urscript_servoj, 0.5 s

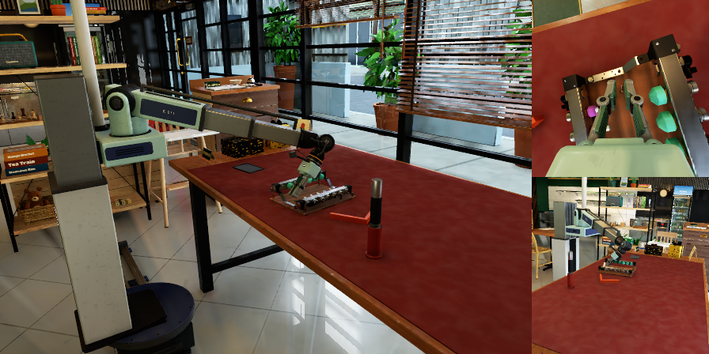R joints 33 76 165 165 -22 -110 -25, 546 -414 45, -65 -1 -76, 12 99 -11, 13. Torso joints 685. Base. Camera -264 -1641 593, 46 83 -31, 87 -50 -4
servoj([0.5712, 1.3191, 0.165, 0.165, -0.3811, -1.9186, -0.4317])
rq_move(219)
set_torso([0.685])
set_base([0.000, 0.000, 0.0000])

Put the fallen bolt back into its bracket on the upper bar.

servoj([0.5719, 1.3094, 0.166, 0.166, -0.3776, -1.9086, -0.4288])
set_base([0.000, 0.000, 0.0002])
